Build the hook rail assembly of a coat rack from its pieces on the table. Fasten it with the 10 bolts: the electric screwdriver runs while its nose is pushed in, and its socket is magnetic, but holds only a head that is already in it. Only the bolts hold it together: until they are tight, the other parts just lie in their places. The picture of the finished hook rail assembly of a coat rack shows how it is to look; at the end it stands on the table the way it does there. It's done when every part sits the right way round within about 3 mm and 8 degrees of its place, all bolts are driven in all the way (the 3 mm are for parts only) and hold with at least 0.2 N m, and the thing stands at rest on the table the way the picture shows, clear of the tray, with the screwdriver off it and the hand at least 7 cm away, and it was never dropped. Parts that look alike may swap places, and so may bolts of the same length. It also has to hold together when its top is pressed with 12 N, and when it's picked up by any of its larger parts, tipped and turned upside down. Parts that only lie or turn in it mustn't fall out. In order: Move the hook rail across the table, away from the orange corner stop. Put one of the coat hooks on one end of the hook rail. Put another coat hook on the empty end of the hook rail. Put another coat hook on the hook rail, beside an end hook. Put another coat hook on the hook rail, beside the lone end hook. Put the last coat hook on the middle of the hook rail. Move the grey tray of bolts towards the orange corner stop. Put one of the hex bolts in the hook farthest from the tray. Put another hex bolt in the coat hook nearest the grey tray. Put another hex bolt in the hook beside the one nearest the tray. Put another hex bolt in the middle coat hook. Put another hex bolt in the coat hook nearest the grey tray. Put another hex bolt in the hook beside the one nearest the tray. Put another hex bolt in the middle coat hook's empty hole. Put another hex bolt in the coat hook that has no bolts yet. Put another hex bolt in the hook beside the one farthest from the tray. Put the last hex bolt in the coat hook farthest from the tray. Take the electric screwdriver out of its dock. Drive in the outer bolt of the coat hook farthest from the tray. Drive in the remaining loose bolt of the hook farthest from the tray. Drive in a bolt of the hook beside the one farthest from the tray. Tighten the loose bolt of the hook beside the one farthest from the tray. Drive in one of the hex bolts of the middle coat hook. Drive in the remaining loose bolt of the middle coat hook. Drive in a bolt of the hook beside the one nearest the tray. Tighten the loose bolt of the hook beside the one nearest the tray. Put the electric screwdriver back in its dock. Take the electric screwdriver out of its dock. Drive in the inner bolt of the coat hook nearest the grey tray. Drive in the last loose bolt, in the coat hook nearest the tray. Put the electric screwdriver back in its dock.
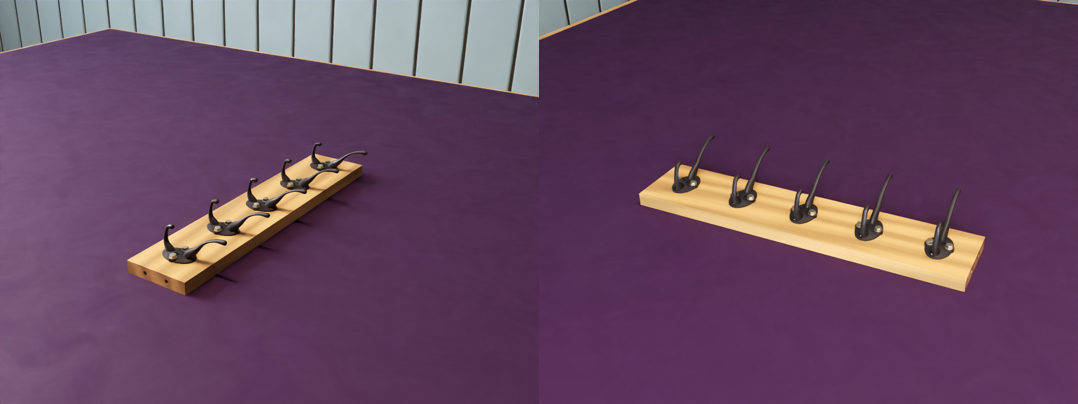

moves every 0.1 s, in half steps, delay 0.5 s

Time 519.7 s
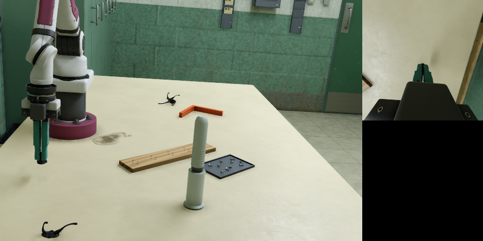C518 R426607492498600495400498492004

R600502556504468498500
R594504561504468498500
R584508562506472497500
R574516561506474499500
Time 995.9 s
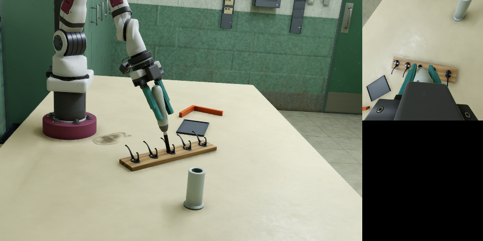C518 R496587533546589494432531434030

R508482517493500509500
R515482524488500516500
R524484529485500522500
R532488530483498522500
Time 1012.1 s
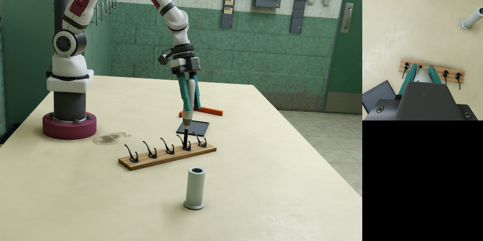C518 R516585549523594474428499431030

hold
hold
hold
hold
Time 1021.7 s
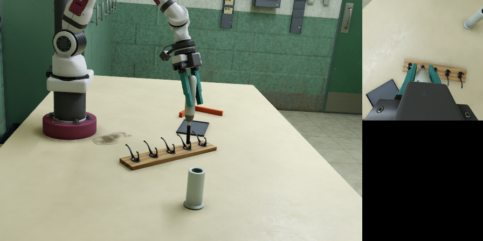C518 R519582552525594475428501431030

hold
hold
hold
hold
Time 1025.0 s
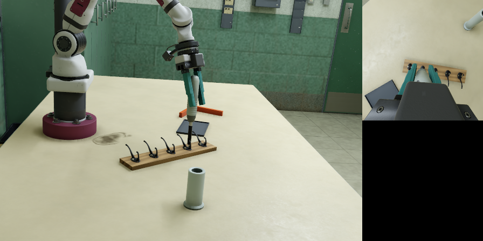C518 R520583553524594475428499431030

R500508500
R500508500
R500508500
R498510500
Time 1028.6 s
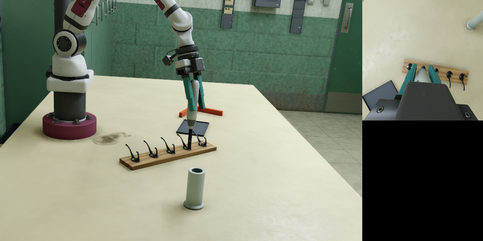C518 R520586553524594475429499430030

hold
hold
hold
hold
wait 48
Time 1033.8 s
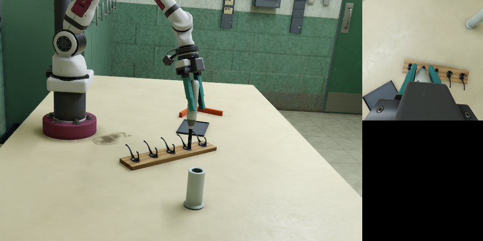C518 R520586553524594474428499431030

hold
hold
hold
hold
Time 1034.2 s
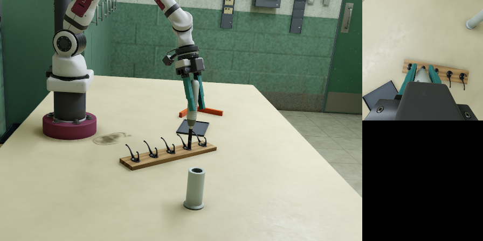C518 R520586553524594474428499431030

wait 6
R500504502498500502500
R505498505499500504500
R509496511495500507500
R514500516491500511500
R520502518488500516500
R523502519488500518500
R523504519486500516500
R523506519486500516500
R522506517486498516500
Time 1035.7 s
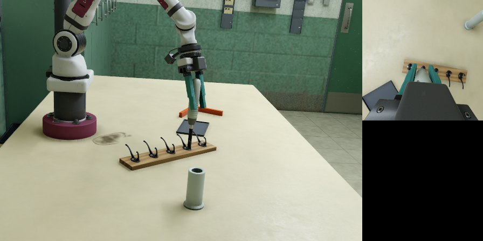C518 R521585554520594472428495431030

R520508514486498516500
R517506510488500514500
R515504508489500509500
R513496506493498507500
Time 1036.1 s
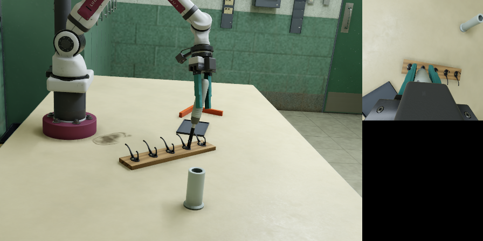C518 R525586558507592462430477433030

R511478505
R508460503
R512446499
R516442484502496500500
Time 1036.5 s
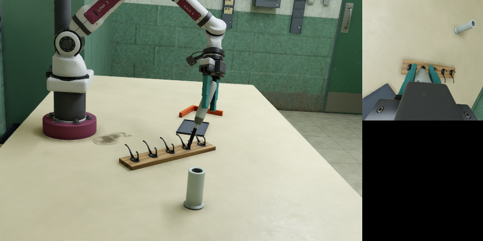C518 R529588561495588452434461436030

R519440459506488497500
R518442435509482493500
R516448419511478493500
R513454412511476493500
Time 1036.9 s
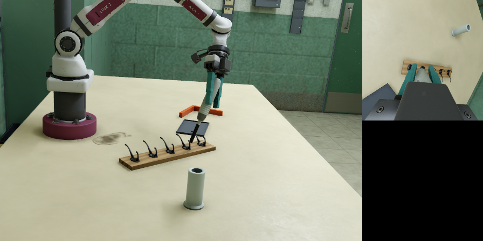C518 R532585562493586449435457437030

R508460406511478493500
R504464405511478493500
R502468403511478493500
R498470402509480493500
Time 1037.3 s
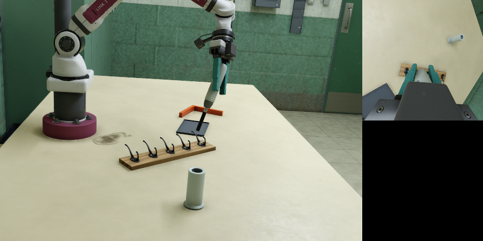C518 R535572554498588453439462430030

R491472398509480493500
R487476399509480493500
R484482401509480493500
R480486402509482493500
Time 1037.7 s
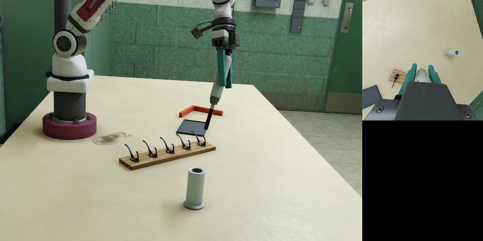C518 R537564538509592461449471419029

R476488402509482493500
R474492405509480493500
R470496407509478493500
R469502413509480495500
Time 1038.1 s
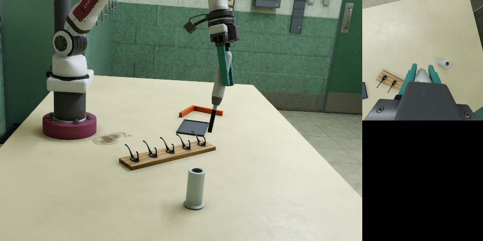C518 R535558514520594473463482409030

R470510423507484495500
R476520438505488495500
R483526458
R489528475500496498500
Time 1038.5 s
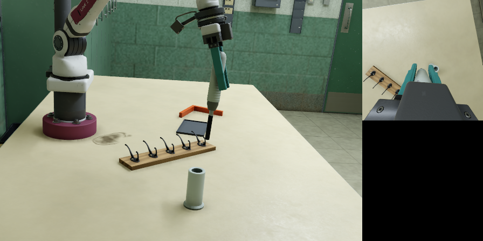C518 R530555494528595484475491404030

R495524489500498500500
R500518496
hold
R500500500
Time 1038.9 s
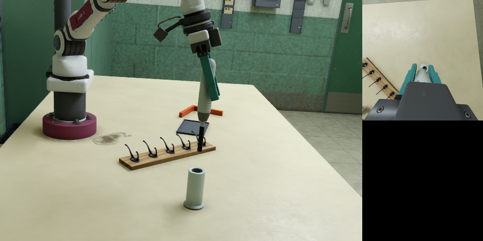C518 R524557478533594494487498401029

hold
hold
hold
hold
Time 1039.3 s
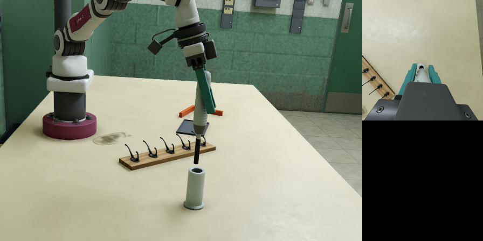C518 R522563475533594495489499401030

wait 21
R500502500
R500504500
R502506502
R502506500
R502508500
R500512498
R500518500
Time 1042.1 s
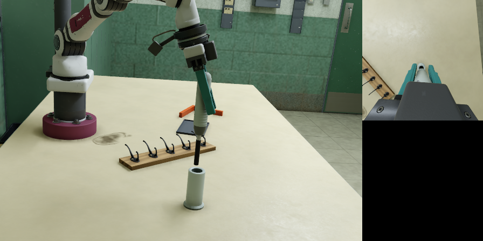C518 R522563475533594495489499401030

R498520500
R500520500
R500520500
R500524500
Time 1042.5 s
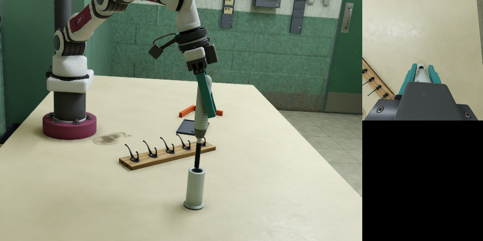C518 R523565475533594495489499401030

R498528500
R500534500
R500536498
R500534500
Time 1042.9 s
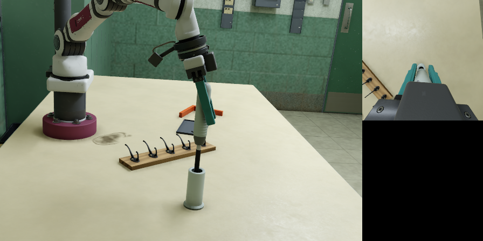C518 R523569474534594495489499401030

R498532500
R498528500
R500524500
R500518500
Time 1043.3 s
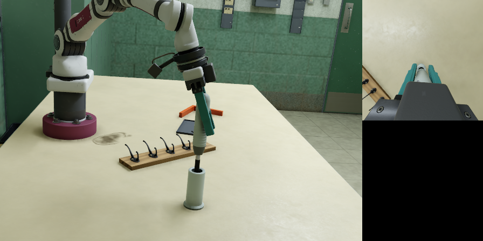C518 R523575474534594495489499401030

R498514500
R498510500
R498508502
hold
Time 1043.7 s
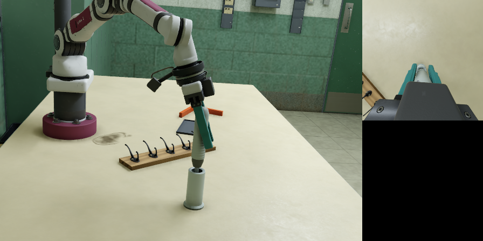C518 R523583474533594495489499401030

R498504502
hold
hold
R498502500
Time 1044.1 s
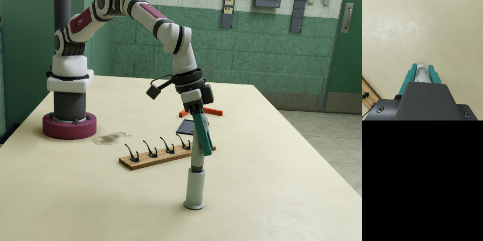C518 R523587474534594495489499401030

hold
hold
hold
hold
hold
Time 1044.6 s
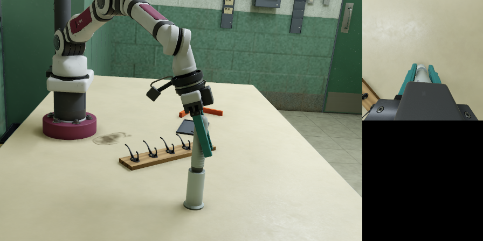C518 R523587474534594495489499401030

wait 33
R498504500500500502514
R498504500500500502512
hold
R500500502500500500500
R498502502
R492506501
R488510500
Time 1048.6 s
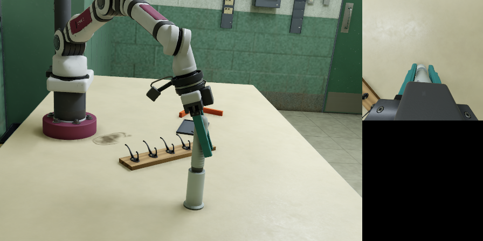C518 R523587474534594495489499401030

R488510500500500502500
R488510500
R492508501
R494504501
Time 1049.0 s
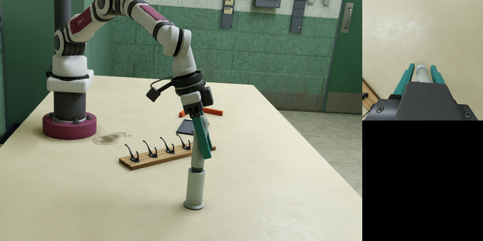C518 R523588475534594495489499401042

R498502500
hold
R500500500500500500460
R500500500500500500460
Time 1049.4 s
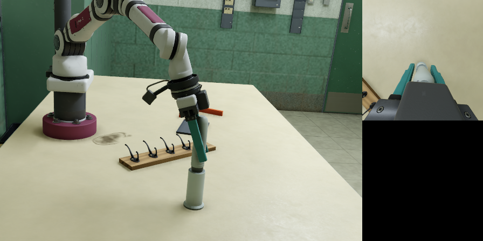C518 R520590475533594495489499401042

R500500500500500500460
R500500502500500500465
R500500500
hold
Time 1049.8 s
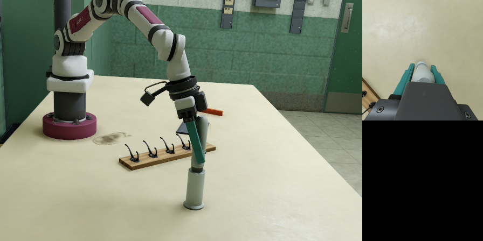C518 R520591475533594495489499401042

hold
hold
hold
hold
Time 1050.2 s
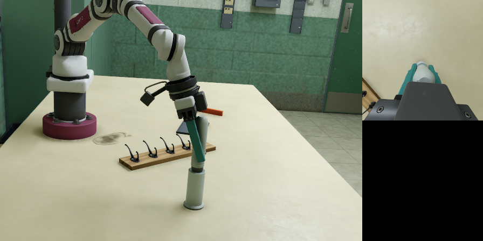C518 R520591475533594495489499401030

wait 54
R500498500
R500484500
R500464500
R500442500
R500424502
R500412502
R502410502
R505424505500502500500
R508444515500504500500
R517458536500512500500
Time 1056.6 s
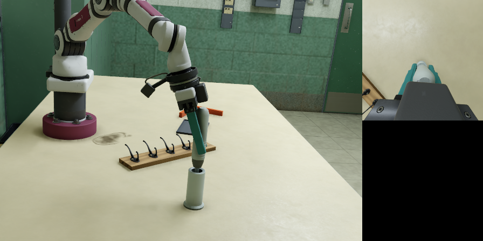C518 R520584475533594495489499401030

R526470561500520500500
R535480582500528500500
R536488596502532500500
R533496603502532500500
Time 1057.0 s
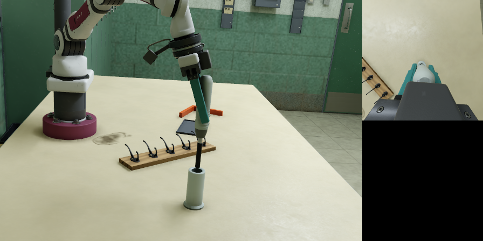C518 R520567475532594495488499401030

R527502605502532500500
R519506606502532502500
R513510607502532502500
R507514606502532500500
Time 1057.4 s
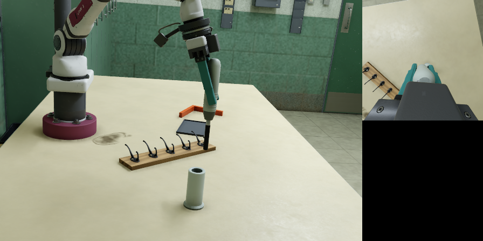C518 R524561484532594491478498403029

R503516606502532500500
R499520605502532502500
R495522601502532502500
R486528600502534500500
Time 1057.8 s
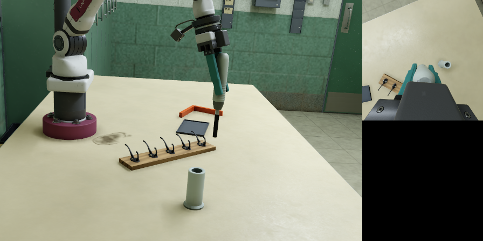C518 R531560506529594483455498411030

R482528597502534500500
R477534592502534502500
R476540584502534502500
R478546567502526502500
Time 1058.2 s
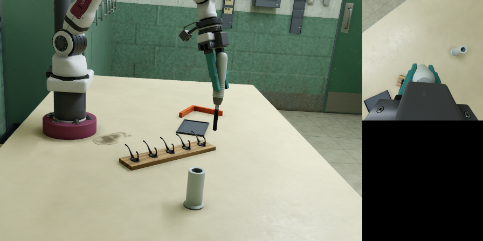C518 R533564530524594476433498425030

R484546548502518500500
R489544528502510500500
R493540511
R498530502
